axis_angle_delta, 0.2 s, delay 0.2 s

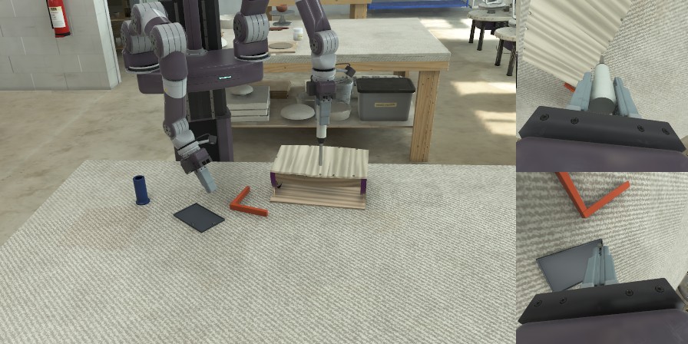R 400 -37 97, 41 36 -84, 70 47 54, 2. L 456 310 307, -1 -1 -100, 100 -5 -1, 34. Base. Camera 1728 -164 841, -87 18 -46, 23 97 -4

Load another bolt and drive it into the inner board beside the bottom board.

right position: -4.9 4.7 1.2; rotation: 0.67 0.58 -0.47 40.0; gripper: 0.4
left position: 0.0 0.0 0.1; gripper: 2.4
